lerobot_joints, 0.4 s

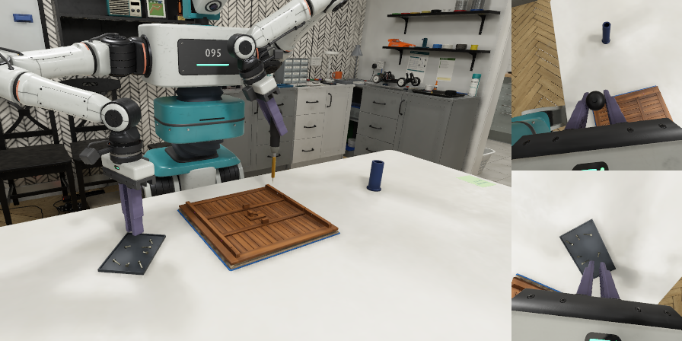R joints 79 69 -97 120 -101 77 122, 371 -299 49, 0 1 -100, -94 -35 0, 14. L joints 128 12 -113 127 -62 88 5, 279 150 214, 4 49 -87, 100 -9 0, 34. Torso joints 339. Base. Camera 1107 -431 457, -80 49 -35, 51 86 3
{"right_j1.pos": 79.2, "right_j2.pos": 68.7, "right_j3.pos": -96.7, "right_j4.pos": 119.8, "right_j5.pos": -101.5, "right_j6.pos": 77.1, "right_j7.pos": 122.3, "right_grip.pos": 11, "left_j1.pos": 128.0, "left_j2.pos": 11.7, "left_j3.pos": -112.6, "left_j4.pos": 126.8, "left_j5.pos": -61.9, "left_j6.pos": 88.2, "left_j7.pos": 4.6, "left_grip.pos": 27, "t1.pos": 338.8, "forward.pos": 0.0, "left.pos": 0.0, "turn_left.pos": 0.0}

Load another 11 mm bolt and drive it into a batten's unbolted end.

{"right_j1.pos": 78.3, "right_j2.pos": 68.0, "right_j3.pos": -97.2, "right_j4.pos": 119.4, "right_j5.pos": -102.8, "right_j6.pos": 76.7, "right_j7.pos": 123.9, "right_grip.pos": 11, "left_j1.pos": 128.0, "left_j2.pos": 11.7, "left_j3.pos": -112.4, "left_j4.pos": 126.7, "left_j5.pos": -61.8, "left_j6.pos": 88.3, "left_j7.pos": 4.6, "left_grip.pos": 0, "t1.pos": 338.8, "forward.pos": 0.0, "left.pos": 0.0, "turn_left.pos": 0.0}
